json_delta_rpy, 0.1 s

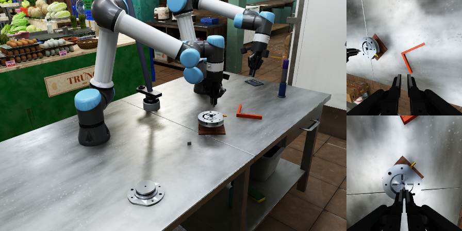R 431 33 154, 0 -1 -100, 100 -8 0, 4. L 465 314 231, 0 -34 -94, 0 94 -34, 13. Camera 1184 -958 673, -65 62 -43, 70 71 -4

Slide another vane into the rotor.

{"right": {"position": {"x": -1.1, "y": 1.5, "z": -6.1}, "grip": 0.00}, "left": {"position": {"x": 0.0, "y": 0.1, "z": 0.0}}}
